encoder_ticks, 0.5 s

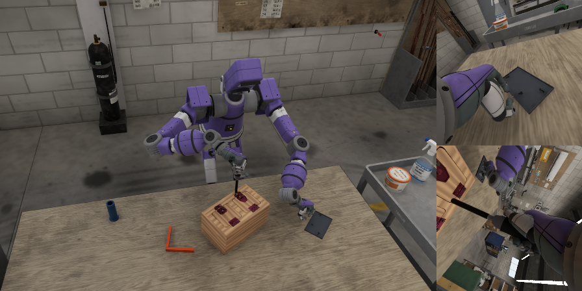R joints 96 56 -56 128 41 -55 -33, 571 -124 376, 93 -17 -33, 15 99 -7, 0, tips 65 96 78, 21 30 73, 6 27 62, -11 24 57. L joints 91 21 -78 58 36 -104 153, 606 250 37, 26 11 -96, 35 -94 -1, 7, tips 17 -31 107, 18 -63 108, 7 -43 74, -10 -40 66. Torso joints 416. Base. Camera 1489 -500 1386, -73 22 -64, 26 96 3
3145,2681,1410,3510,2520,1422,1672,0,65,96,78,21,30,73,6,27,62,-11,24,57,3078,2283,1159,2711,2459,866,3788,7,17,-31,107,18,-63,108,7,-43,74,-10,-40,66,416,0,0,2048

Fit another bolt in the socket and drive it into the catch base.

3146,2682,1411,3510,2525,1421,1672,0,65,95,80,21,29,68,5,30,59,-11,26,52,3078,2282,1159,2710,2459,865,3788,7,17,-31,107,17,-63,107,7,-43,73,-10,-40,66,416,0,-4,2055
